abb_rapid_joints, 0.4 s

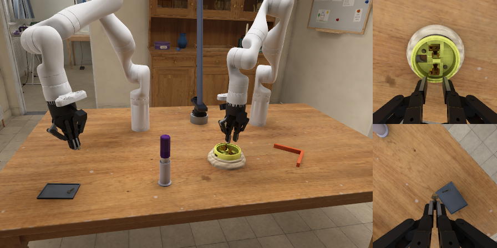R joints -25 39 8 74 -14 71 81, 554 -554 184, 3 16 -99, 70 -71 -9, 4. L joints 28 38 -17 90 13 54 117, 451 19 123, -1 0 -100, -24 97 0, 27. Camera 1357 -371 578, -90 20 -39, 20 98 4
T_ROB_R: MoveAbsJ [-25.0,39.3,8.1,73.8,-14.4,71.1,81.0], vmax, fine, tool0;
T_ROB_R: g_MoveTo 3.8;
T_ROB_L: MoveAbsJ [27.8,38.3,-17.0,90.1,12.8,53.8,117.3], vmax, fine, tool0;
T_ROB_L: g_MoveTo 26.6;

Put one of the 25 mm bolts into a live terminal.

T_ROB_R: MoveAbsJ [-26.6,35.9,0.4,71.1,-17.1,82.2,92.1], vmax, fine, tool0;
T_ROB_R: g_MoveTo 1.6;
T_ROB_L: MoveAbsJ [27.8,38.3,-17.0,90.2,12.8,53.8,117.3], vmax, fine, tool0;
